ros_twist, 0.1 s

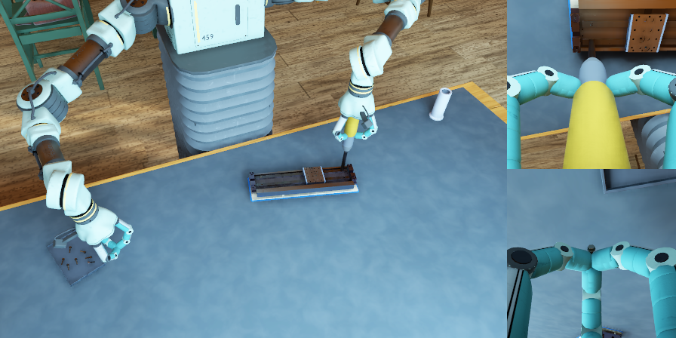R 541 -432 52, 8 23 -97, -93 38 2, 0, tips 0 -7 134, 7 4 134, -6 4 132. L 483 238 163, 1 -1 -100, 26 -97 2, 24, tips 0 23 132, 16 -9 132, -16 -9 132. Base. Camera 1218 -331 986, -63 24 -73, 36 93 0

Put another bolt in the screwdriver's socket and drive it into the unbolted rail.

right_twist: {linear: {x: -0.010, y: 0.148, z: 0.000}, angular: {x: 0.18, y: -0.56, z: 1.47}}
right_gripper: {position: 0.001}
right_thumb: {thumb_x: 0.000, thumb_y: 0.000, thumb_z: 0.000}
right_index: {index_x: 0.000, index_y: 0.000, index_z: 0.000}
right_middle: {middle_x: 0.000, middle_y: 0.000, middle_z: 0.000}
left_twist: {linear: {x: 0.007, y: -0.011, z: 0.093}, angular: {x: -0.03, y: 0.03, z: -0.04}}
left_gripper: {position: 0.009}
left_thumb: {thumb_x: 0.000, thumb_y: 0.000, thumb_z: 0.000}
left_index: {index_x: 0.000, index_y: 0.000, index_z: 0.000}
left_middle: {middle_x: 0.000, middle_y: 0.000, middle_z: 0.000}
cmd_vel: {linear: {x: 0.000, y: 0.000}, angular: {z: 0.00}}
